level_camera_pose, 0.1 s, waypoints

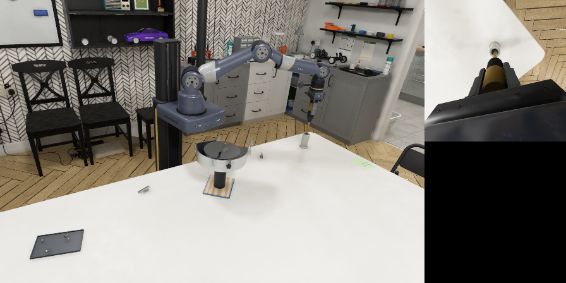R 578 551 1469, 0 100 0, 1 0 100, 36. Base. Camera 776, 2 46 89, 100 -5 0
R644638617500600500501500600036 B500500500

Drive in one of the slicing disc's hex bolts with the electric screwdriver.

R641629615500600500502500600000
